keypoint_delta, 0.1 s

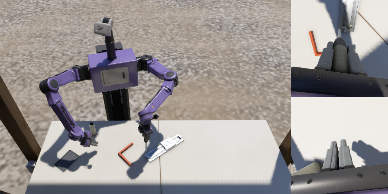R -372 1411 987, 45 87 21, -15 31 -94, 8. L -17 1274 943, 0 100 0, 49 0 -87, 29. Base. Camera 1486, -1 70 72, 100 2 0

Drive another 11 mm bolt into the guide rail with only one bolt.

R465487498439527493423524487 L516513493486500523515501473
